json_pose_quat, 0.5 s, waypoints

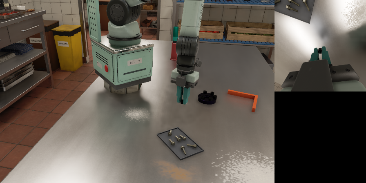R 66 -380 838, 0 0 -100, -42 91 0, 15. Camera -540 -1012 1318, 47 76 -46, 85 -53 0
{"arm": {"position": [0.066, -0.380, 0.838], "rotation": [0.000, 0.218, -0.976, 0.001], "gripper": 0.015}}

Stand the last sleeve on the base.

{"arm": {"position": [0.204, -0.327, 0.841], "rotation": [-0.001, 0.266, -0.964, 0.002], "gripper": 0.000}}
